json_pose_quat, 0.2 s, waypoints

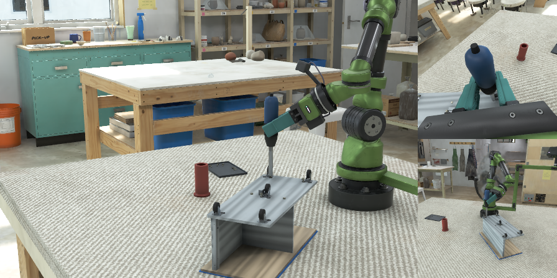R 314 34 246, 57 -64 -52, -75 -67 0, 33. Camera 1087 1149 540, -46 -85 -23, -88 48 -2
{"arm": {"position": [0.314, 0.034, 0.246], "rotation": [0.199, 0.797, -0.356, 0.445], "gripper": 0.033}}

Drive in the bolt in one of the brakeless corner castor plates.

{"arm": {"position": [0.314, 0.034, 0.242], "rotation": [0.197, 0.797, -0.357, 0.445], "gripper": 0.023}}
